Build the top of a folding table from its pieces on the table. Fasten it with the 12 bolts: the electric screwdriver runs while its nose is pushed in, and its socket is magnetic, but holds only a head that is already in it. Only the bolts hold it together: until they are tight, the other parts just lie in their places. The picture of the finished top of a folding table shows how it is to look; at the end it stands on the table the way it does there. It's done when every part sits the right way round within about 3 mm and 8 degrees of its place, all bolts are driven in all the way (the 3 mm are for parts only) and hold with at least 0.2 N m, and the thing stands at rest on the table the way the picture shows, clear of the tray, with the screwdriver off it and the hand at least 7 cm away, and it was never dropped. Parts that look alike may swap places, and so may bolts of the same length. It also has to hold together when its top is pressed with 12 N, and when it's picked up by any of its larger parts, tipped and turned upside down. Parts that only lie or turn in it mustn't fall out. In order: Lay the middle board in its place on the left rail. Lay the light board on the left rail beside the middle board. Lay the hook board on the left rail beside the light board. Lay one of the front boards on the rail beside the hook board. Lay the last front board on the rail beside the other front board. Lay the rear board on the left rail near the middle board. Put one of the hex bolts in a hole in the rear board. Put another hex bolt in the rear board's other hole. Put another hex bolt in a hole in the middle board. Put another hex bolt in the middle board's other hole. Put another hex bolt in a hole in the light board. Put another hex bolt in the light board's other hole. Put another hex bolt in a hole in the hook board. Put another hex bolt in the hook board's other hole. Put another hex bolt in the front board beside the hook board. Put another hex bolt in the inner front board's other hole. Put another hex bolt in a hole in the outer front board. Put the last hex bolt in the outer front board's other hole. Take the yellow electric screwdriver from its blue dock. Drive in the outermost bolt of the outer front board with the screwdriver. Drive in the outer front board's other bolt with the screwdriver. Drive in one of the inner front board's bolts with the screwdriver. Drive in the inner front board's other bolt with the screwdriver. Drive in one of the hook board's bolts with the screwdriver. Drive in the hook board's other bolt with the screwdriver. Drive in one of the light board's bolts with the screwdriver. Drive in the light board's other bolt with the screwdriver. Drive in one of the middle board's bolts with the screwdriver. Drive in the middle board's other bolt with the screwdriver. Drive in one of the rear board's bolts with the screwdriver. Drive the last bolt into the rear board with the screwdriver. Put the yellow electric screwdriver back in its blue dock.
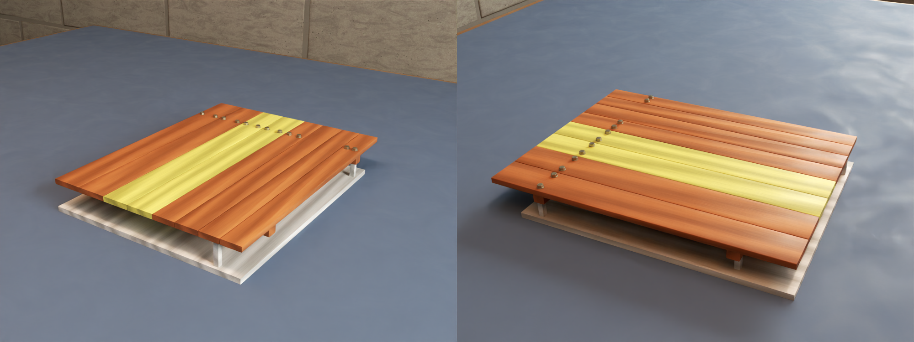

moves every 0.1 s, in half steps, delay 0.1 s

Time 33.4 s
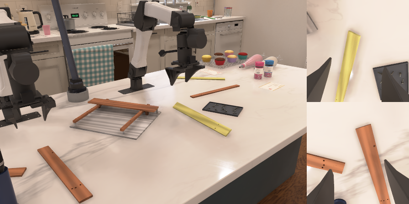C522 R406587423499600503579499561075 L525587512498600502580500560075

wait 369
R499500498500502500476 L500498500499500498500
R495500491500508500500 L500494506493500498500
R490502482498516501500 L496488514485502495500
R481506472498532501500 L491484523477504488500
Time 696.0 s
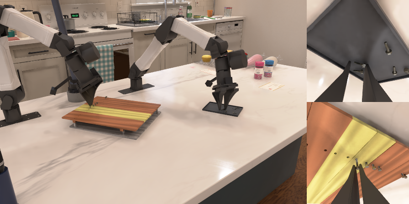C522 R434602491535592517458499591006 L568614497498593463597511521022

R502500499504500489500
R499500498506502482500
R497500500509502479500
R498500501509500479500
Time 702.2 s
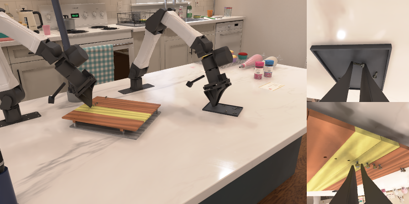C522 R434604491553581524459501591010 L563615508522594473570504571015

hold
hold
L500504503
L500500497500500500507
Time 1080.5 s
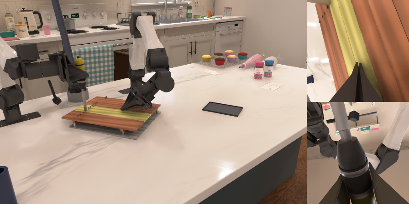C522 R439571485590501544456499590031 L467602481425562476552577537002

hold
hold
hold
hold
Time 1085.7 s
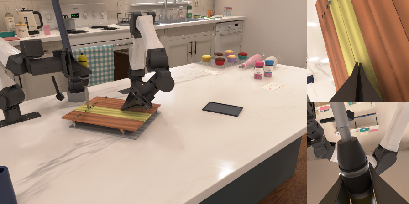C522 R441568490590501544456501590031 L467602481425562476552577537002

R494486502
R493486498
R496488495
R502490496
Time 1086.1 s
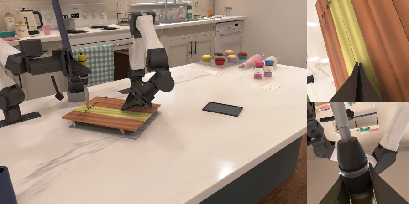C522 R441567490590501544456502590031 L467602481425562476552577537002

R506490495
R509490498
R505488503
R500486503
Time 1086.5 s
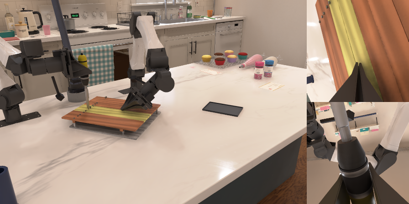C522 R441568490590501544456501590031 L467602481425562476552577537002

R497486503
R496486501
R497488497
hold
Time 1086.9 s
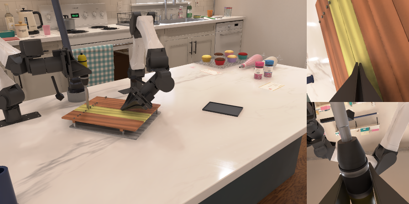C522 R441568490590501544456501590031 L467602481425562476552577537002

hold
hold
hold
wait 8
R500496500500500497500
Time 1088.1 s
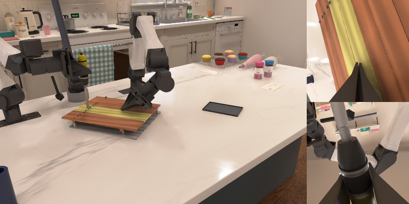C522 R441568490590501544456501590031 L467602481425562476552577537002

R500506500501500502500
R499518498502500506500
R496534501505500512500
R491552505508500519500
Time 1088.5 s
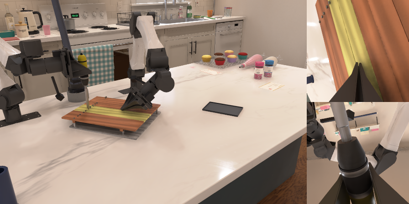C522 R441568490590501544456501590031 L467602481425562476552577537002

R485570505512502526500
R481580506513502531500
R478588508515500532500
R478590508516500534500
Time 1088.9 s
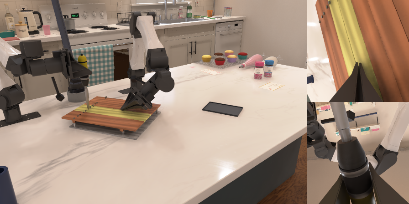C522 R441569490590502543456500590031 L467602481425562476552577537002

R478586511
R479584510514500535500
R479586510
hold
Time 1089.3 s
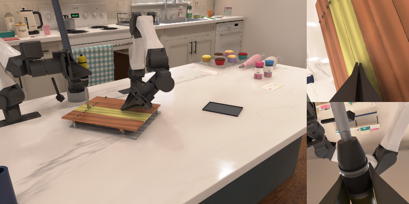C522 R441570490590502544456501590031 L467602481425562476552577537002

hold
hold
R478586508
hold
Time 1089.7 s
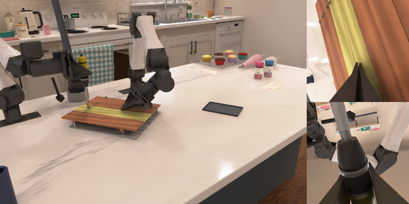C522 R441570490590502543457500590031 L467602481425562476552577537002

R478586511
hold
R479588510
hold
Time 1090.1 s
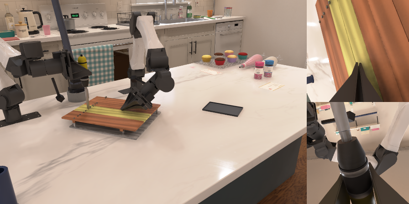C522 R441570490590502544456500590031 L467602481425562476552577537002

hold
hold
R477586510
hold
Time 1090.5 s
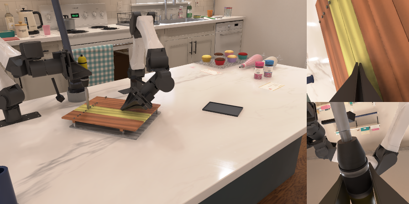C522 R441570490590502543457501590031 L467602481425562476552577537002

R478590511
R478592511
hold
hold
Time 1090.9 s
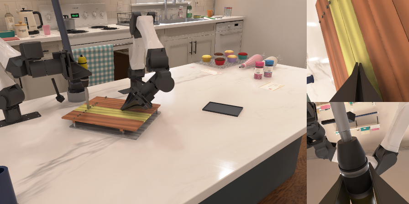C522 R441571490590502544456500590031 L467602481425562476552577537002

hold
hold
R477588510
hold
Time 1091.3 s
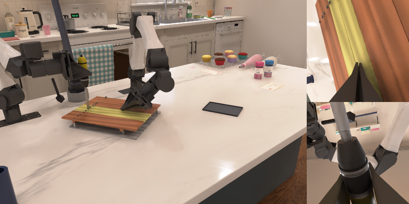C522 R441571490590501543457501590031 L467602481425562476552577537002

R478592511
R479590510
hold
R478590508
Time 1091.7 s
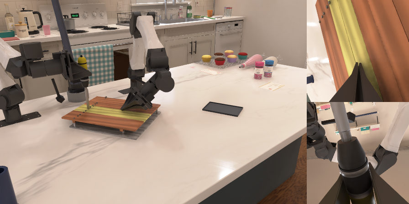C522 R441571490590502544456500590031 L467602481425562476552577537002

hold
hold
hold
R479588510
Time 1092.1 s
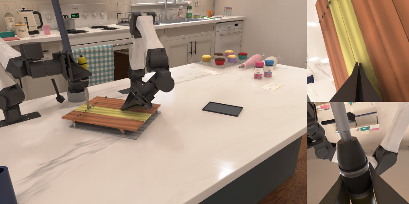C522 R441571490590502544456500590031 L467602481425562476552577537002

hold
hold
hold
hold
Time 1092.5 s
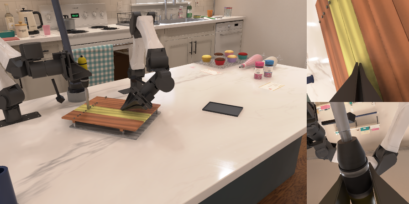C522 R441571490590502544456500590031 L467602481425562476552577537002

hold
hold
hold
hold
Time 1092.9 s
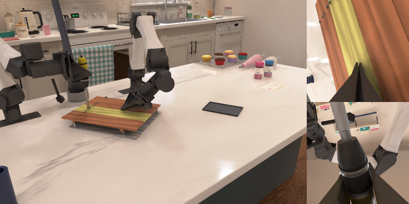C522 R441571490590502544456500590031 L467602481425562476552577537002

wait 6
R481582508513502534500
R482568507512502529500
R487552506508500522500
R494530502506500513500
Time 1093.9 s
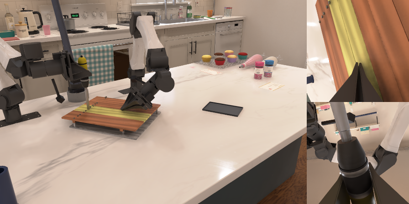C522 R441570490590501544456501590031 L467602481425562476552577537002

R501504502500500503500
R506478500495500494500
R509456498491500484500
R510442497489502478500
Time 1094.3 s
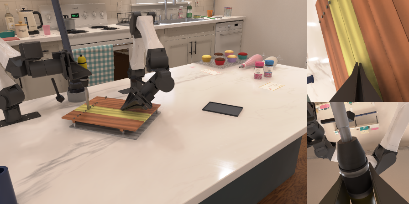C522 R441569490590500544456502590031 L467602481425562476552577537002

R513428497485502473500
R513414497484500469500
R512404495483500465500
R512400495
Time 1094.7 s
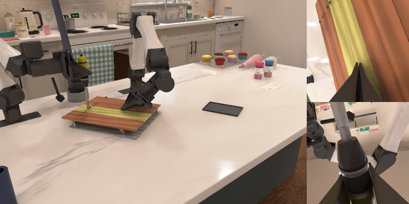C522 R441568490590500544456502590031 L467602481425562476552577537002

R513406497
R507434499490502477500
R504460505495500485500
R503472510498500491500
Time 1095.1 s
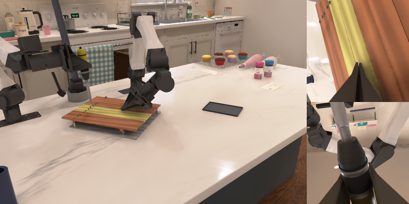C522 R442561490590495544457508590031 L467602481425562476552577537002

R506480513499500496500
R506480513499502496500
R507474508
hold
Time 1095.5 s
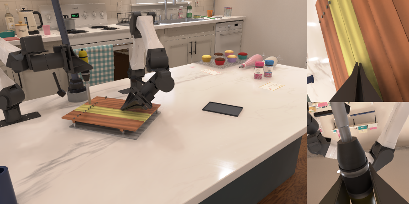C522 R442565493590500544456502590031 L467602481425562476552577537002

R506462498495500485500
hold
R506462500
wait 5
R506466498
R507474496494502487500
R509480498495500488500
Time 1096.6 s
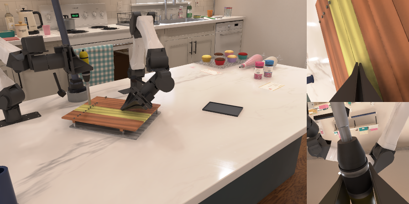C522 R442565493590501544456502590031 L467602481425562476552577537002

R507484496
R506486500497500490500
R504484499497500490500
R503486497
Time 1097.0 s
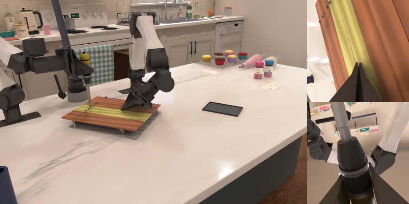C522 R442567493590501544456502590031 L467602481425562476552577537002

R503488500498500491500
R503490497
R503492495499500496500
R505492496
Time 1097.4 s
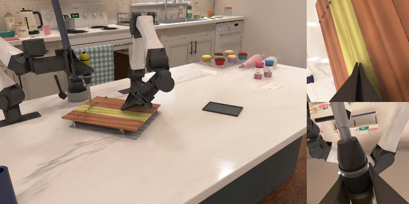C522 R443567493590500544456502590031 L467602481425562476552577537002

R506492500
R503492503
R498492501
R494492500
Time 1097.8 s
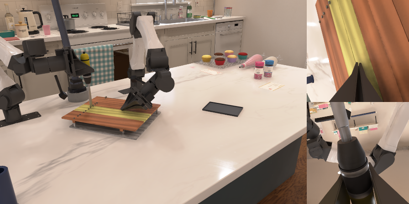C522 R443567493590500544456503590031 L467602481425562476552577537002

R495492497
R499492496
R506490492
R510492494
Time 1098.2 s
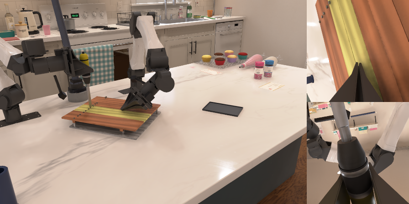C522 R442567493590500545455503589031 L467602481425562476552577537002

R511492498
R505492503
R500492506
R497492503
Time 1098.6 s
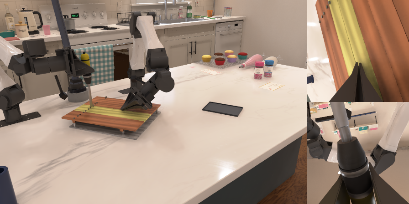C522 R443567493590500544456502590031 L467602481425562476552577537002

R494492500
R496492498
hold
hold
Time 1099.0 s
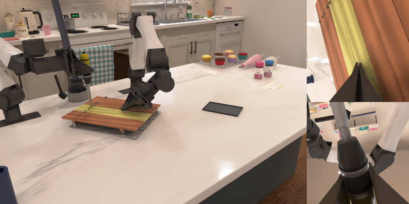C522 R442567493590500544456502590031 L467602481425562476552577537002

hold
R499492498
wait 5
R496490498
hold
R499490496
R503490495
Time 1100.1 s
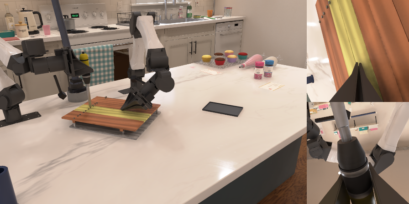C522 R442567493590500544456502590031 L467602481425562476552577537002

R507488496
R509488498
R504488502
R500482503
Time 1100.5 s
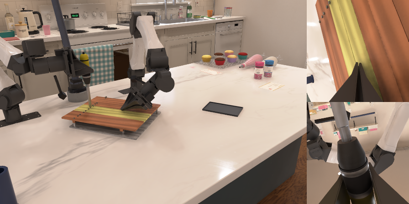C522 R442568493589501545455501589031 L467602481425562476552577537002

R496482501
R494482500
R497484497
R502486496
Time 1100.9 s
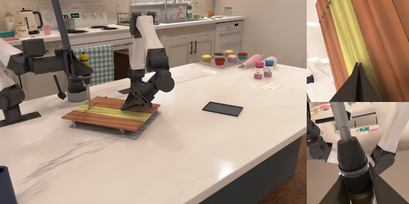C522 R442568493590501544456502590031 L467602481425562476552577537002

R503486497
R504486499
R506486500
hold
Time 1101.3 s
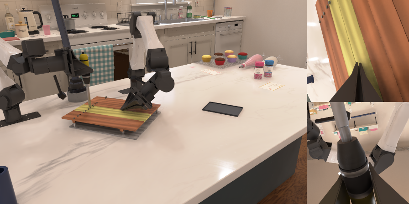C522 R442568493590501544456502590031 L467602481425562476552577537002

hold
hold
hold
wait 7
R502490499499502496500
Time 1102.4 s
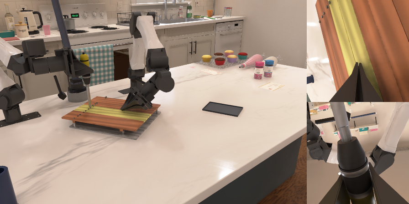C522 R442568493590501544456502590031 L467602481425562476552577537002

R500498500500502500500
R498514501501502504500
R496530501503500510500
R491550502507500518500
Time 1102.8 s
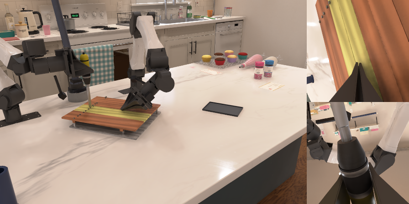C522 R442568493590501544456502590031 L467602481425562476552577537002

R487568506509500526500
R482580507512500532500
R477590507514500535500
R477592510514500535500
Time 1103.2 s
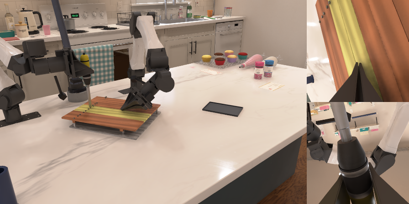C522 R442570493590502544456501590031 L467602481425562476552577537002

R477592510
R478588508513500536500
R478588508
hold
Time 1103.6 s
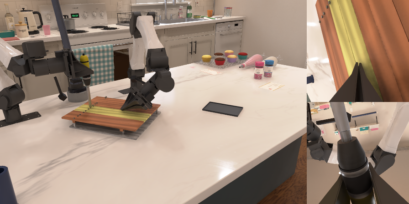C522 R442570493590502544456501590031 L467602481425562476552577537002

hold
R478588511
hold
R478590508
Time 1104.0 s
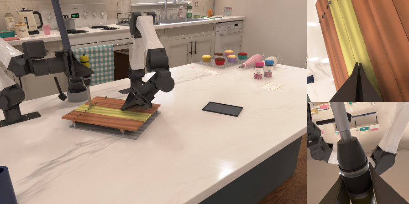C522 R442570493590502544456501590031 L467602481425562476552577537002

hold
R477590510
hold
hold
